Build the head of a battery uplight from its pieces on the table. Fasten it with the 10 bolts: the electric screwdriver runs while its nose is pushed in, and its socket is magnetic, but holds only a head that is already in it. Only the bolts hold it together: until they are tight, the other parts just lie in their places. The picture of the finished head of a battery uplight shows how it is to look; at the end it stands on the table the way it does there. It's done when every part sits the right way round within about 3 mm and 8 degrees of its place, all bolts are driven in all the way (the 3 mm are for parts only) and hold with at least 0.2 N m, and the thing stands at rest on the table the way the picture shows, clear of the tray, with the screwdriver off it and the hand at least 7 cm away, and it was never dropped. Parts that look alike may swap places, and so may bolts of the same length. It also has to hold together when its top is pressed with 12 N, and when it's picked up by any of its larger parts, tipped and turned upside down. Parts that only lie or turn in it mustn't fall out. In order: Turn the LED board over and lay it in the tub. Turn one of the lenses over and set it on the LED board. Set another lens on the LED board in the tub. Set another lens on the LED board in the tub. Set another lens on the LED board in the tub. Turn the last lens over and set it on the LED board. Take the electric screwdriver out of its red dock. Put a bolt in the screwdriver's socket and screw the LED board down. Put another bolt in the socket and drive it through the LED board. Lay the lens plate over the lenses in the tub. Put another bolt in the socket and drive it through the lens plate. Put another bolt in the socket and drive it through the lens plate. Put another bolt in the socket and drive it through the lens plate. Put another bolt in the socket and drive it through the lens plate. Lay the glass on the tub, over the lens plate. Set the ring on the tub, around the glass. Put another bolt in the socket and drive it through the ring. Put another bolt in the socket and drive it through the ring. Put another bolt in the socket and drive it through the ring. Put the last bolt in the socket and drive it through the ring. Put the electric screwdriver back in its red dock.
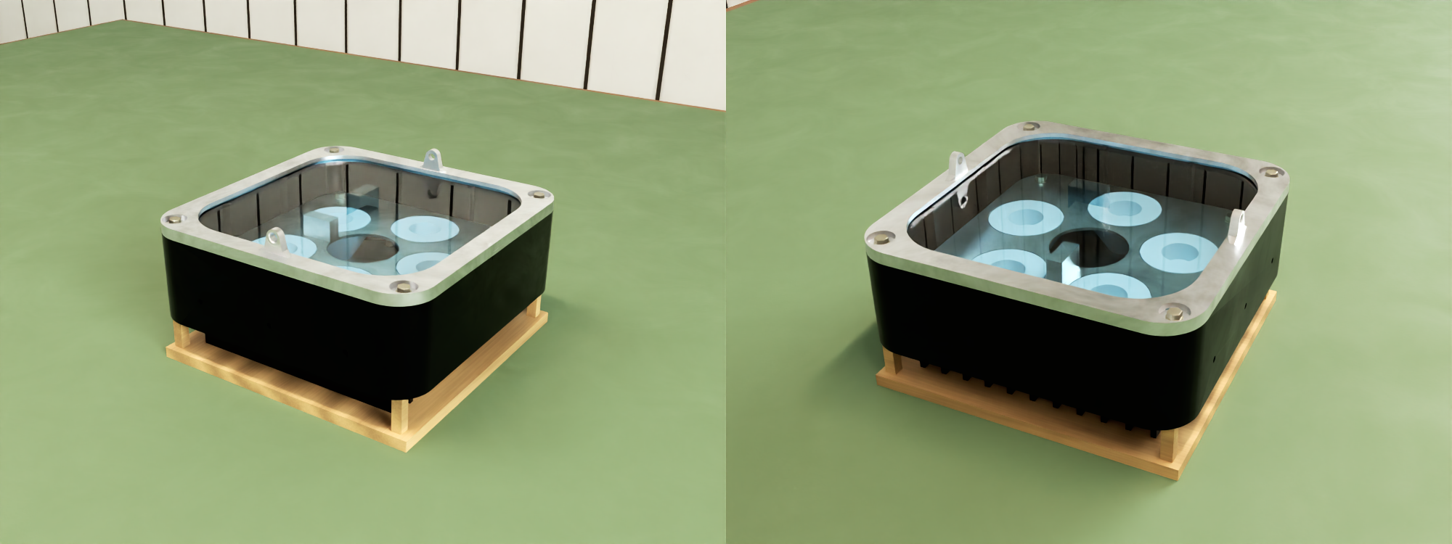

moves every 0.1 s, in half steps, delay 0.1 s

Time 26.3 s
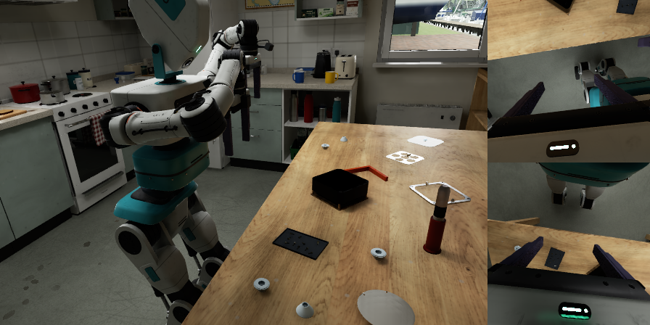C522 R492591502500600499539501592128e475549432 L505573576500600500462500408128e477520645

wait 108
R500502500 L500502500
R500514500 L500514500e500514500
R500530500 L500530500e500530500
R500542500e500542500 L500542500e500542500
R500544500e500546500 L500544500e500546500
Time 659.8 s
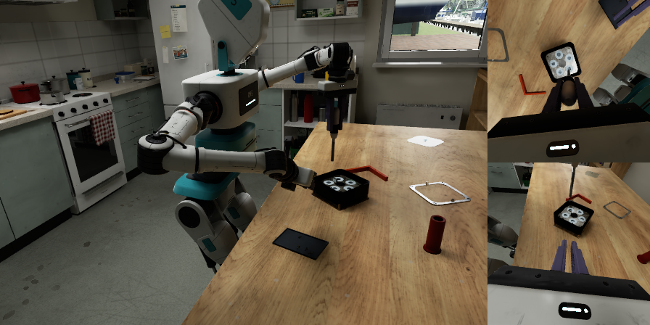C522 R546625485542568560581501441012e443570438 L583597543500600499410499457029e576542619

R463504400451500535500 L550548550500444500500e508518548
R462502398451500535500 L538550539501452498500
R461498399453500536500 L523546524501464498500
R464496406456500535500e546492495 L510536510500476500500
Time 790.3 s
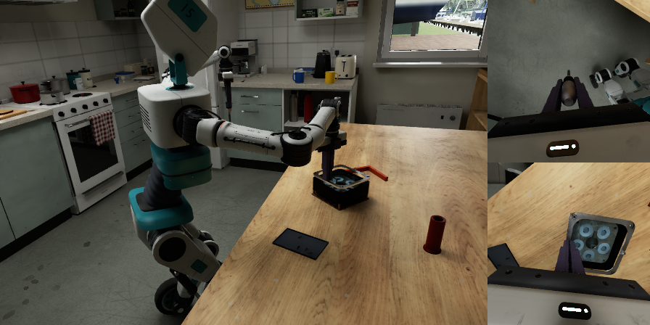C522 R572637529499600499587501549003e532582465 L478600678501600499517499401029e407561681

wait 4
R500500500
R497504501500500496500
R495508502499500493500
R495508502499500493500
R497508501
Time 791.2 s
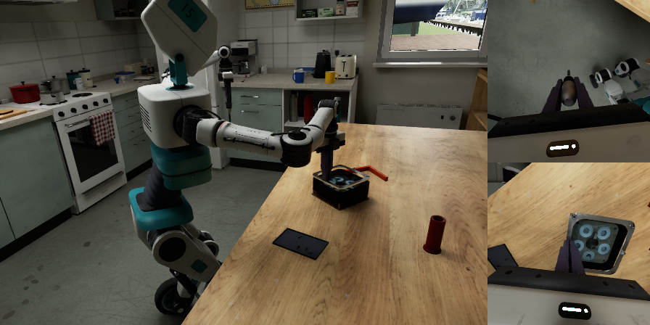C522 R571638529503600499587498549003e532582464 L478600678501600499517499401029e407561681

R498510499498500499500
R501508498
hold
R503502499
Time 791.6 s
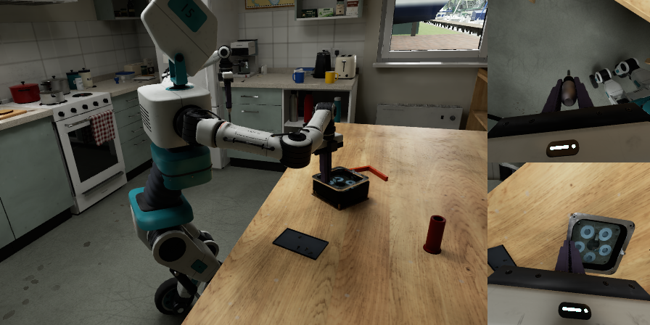C522 R571640529503600498587498549003e532583464 L478600678500600499517499401029e407561681

R503500499
R505500498
hold
R504500500
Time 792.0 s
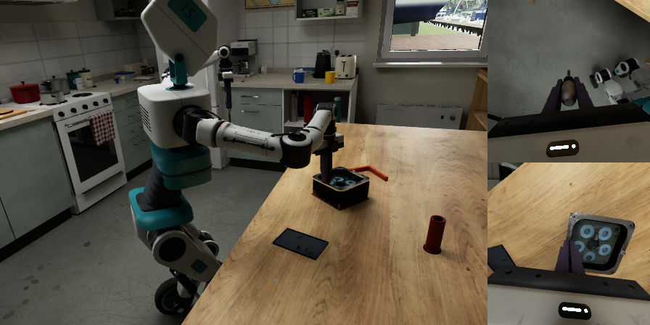C522 R572640529503600498587498549003e532583464 L478600678501600499517499401029e407561681

R504500500502500501500
R503502499501500503500
R503502499501500503500
R501504498501500503500
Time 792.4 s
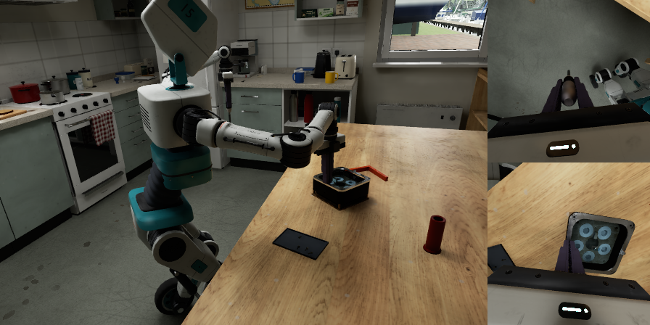C522 R572640529502600498587499549003e532583465 L478600678501600499517499401029e407561681

R501504498503500504500
R501506498
hold
R498506499502500501500
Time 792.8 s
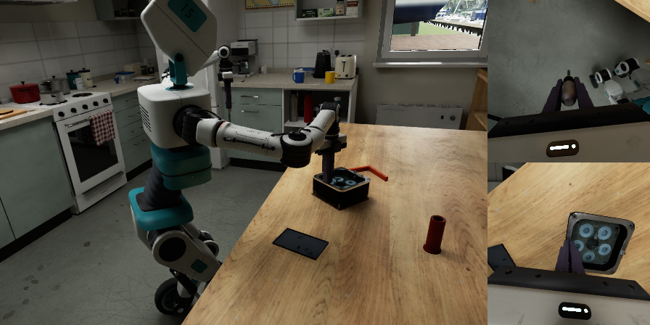C522 R572640529500600499587500549003e532583465 L478600678501600499517499401029e407561681

R497506501
R495506502
hold
hold
R497506501
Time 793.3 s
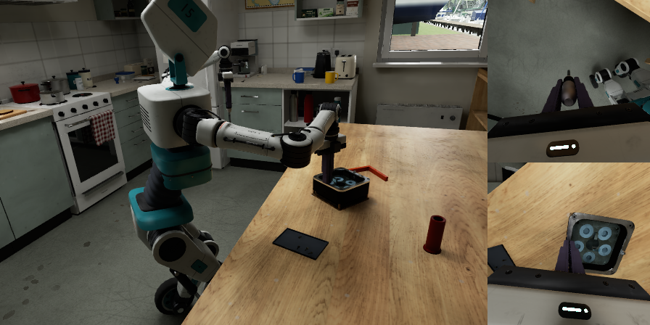C522 R572640529500600500587500549003e532583465 L478600678501600499517499401029e407561681

hold
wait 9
R498502499
R498500499
R498496499
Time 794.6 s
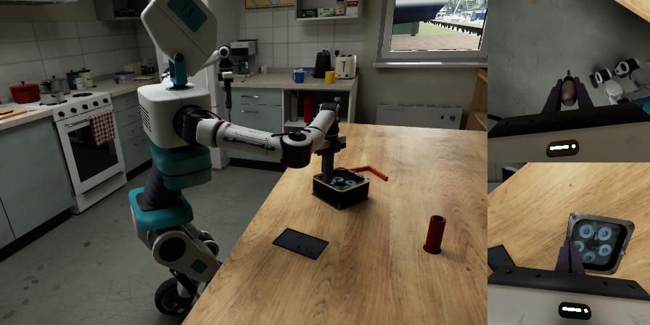C522 R572640529500600500587500549003e532583465 L478600678500600499517499401029e407561681

R500494500
R500492500
R497492501499500497500
R495494502501500494500
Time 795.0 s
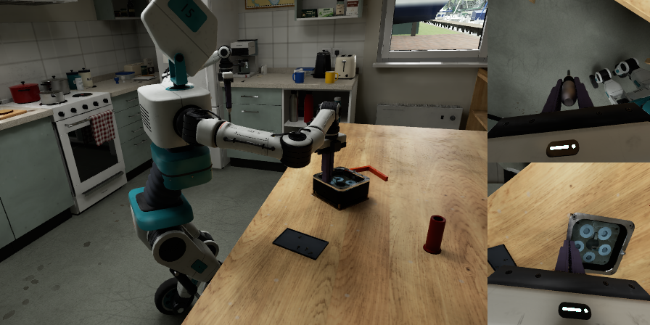C522 R572639529500600500587500549003e532583464 L478600678500600499517499401029e407561681

R495500502
R497504501
R500506500
R503506499
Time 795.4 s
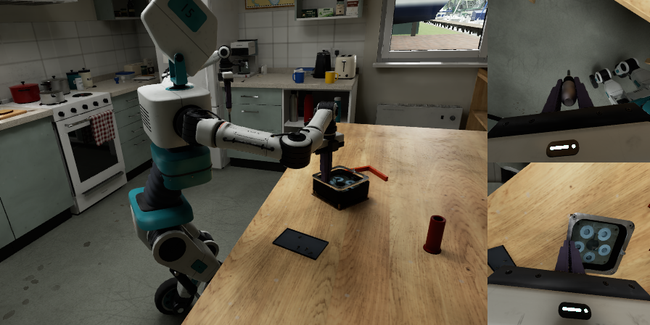C522 R571639529502600500587498549003e531583463 L478600678501600499517499401029e407561681

hold
R503500499
R503500499499500497500
R504500497
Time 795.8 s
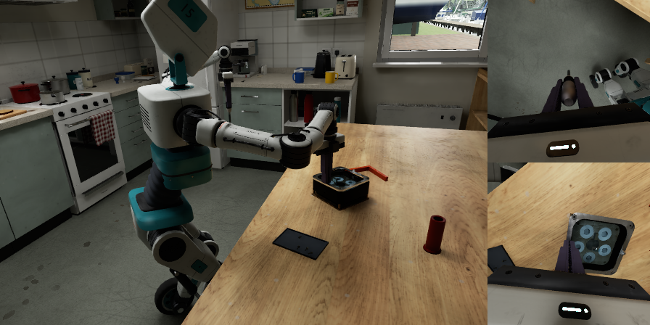C522 R572640529502600500587498549003e532583463 L478600678501600499517499401029e407561681

R504500497500500500500
R504502497501502503500
hold
R503502499501500503500
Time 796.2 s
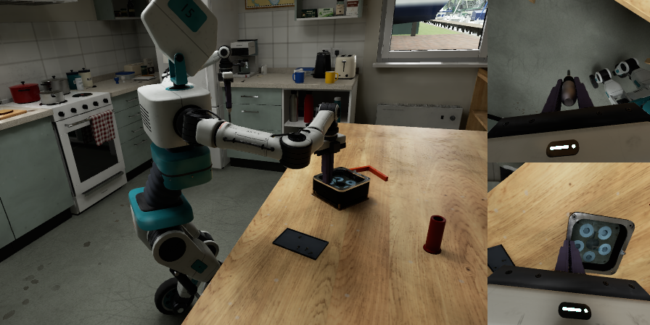C522 R572640528501600500588499548003e532583464 L478600678501600499517499401029e407561681

R503502499501500503500
R503502499501500503500
R502502501501500503500
hold
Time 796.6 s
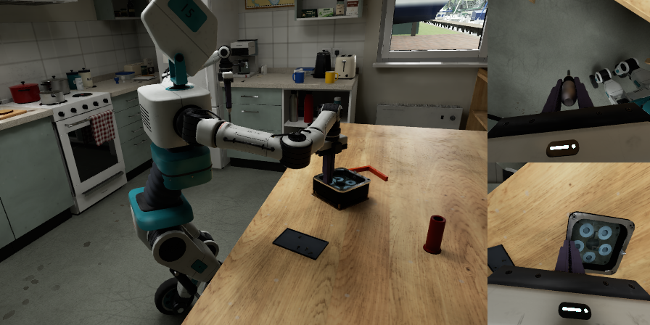C522 R573641528498600501587501549003e532583464 L478600678501600499517499401029e407561681

R499502502
R496500500
R495500502
hold
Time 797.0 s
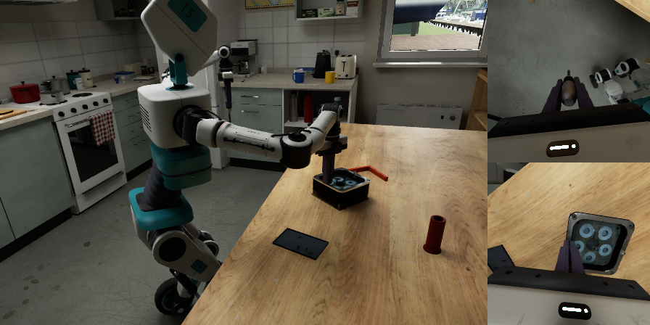C522 R572641528499600501588501548003e532583464 L478600678501600499517499401029e407561681

R497502501
R497502501
hold
hold
